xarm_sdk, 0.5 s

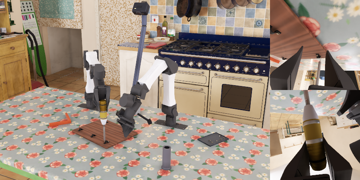R 471 94 963, 64 61 -47, -69 73 0, 36. L 375 170 807, 28 -44 -85, 82 58 -3, 55. Camera 1764 1012 1600, -83 -47 -32, -49 87 -1
right.set_servo_cartesian([471.1, 94.3, 963.1, -179.7, 62.3, -136.3])
right.set_gripper_position(410)
left.set_servo_cartesian([375.4, 169.8, 807.4, -178.0, 31.3, 126.2])
left.set_gripper_position(629)

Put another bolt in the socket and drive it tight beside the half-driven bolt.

right.set_servo_cartesian([471.1, 94.3, 963.1, -179.7, 62.4, -136.3])
right.set_gripper_position(297)
left.set_servo_cartesian([378.9, 170.5, 790.1, -179.8, 31.8, 123.8])
